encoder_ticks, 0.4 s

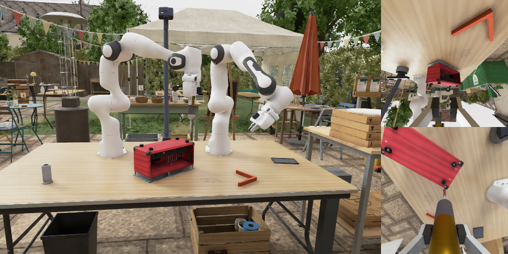R joints 20 3 38 108 -3 71 -188, 374 115 1140, -1 -2 -100, -91 40 0, 34. L joints -52 -8 23 143 39 76 35, 431 441 1001, -5 -68 -73, 100 -8 0, 14. Camera 1767 -82 1281, -97 14 -19, 13 99 2
2273,2087,2477,3274,2018,2853,-89,34,1459,1957,2310,3675,2489,2918,2451,14

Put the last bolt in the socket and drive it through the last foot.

2265,2059,2471,3342,2034,2809,-107,24,1413,1861,2371,3679,2301,2744,2544,14
